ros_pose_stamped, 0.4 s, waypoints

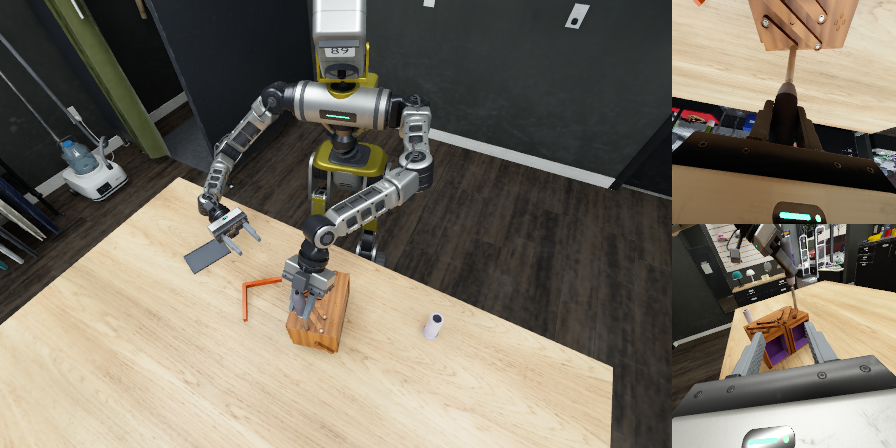R 509 -176 224, 50 86 -9, 87 -50 0, 56. L 682 50 268, 53 -15 -83, 26 96 0, 29. Base. Camera 969 240 1000, -60 -18 -78, -25 97 -3
right_pose: {position: {x: 0.5089, y: -0.1763, z: 0.2240}, orientation: {x: -0.638, y: -0.369, z: -0.586, w: 0.337}}
right_gripper: {position: 0.0556}
left_pose: {position: {x: 0.6819, y: 0.0496, z: 0.2680}, orientation: {x: 0.128, y: 0.949, z: -0.038, w: 0.286}}
left_gripper: {position: 0.0293}
base: {forward: 0.0000, left: 0.0000, turn_left: 0.000}

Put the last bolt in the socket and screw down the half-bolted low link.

right_pose: {position: {x: 0.5097, y: -0.1763, z: 0.2234}, orientation: {x: -0.638, y: -0.369, z: -0.585, w: 0.338}}
left_pose: {position: {x: 0.6828, y: 0.0489, z: 0.2599}, orientation: {x: 0.128, y: 0.949, z: -0.038, w: 0.287}}
left_gripper: {position: 0.0195}
